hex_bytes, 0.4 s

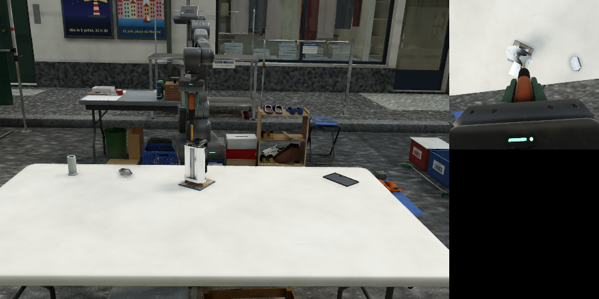R -140 388 1812, 0 100 1, -100 0 2, 30. Base. Camera 1518, 1 31 95, 100 -2 0

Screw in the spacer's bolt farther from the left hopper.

806804801800800800FEE800800800
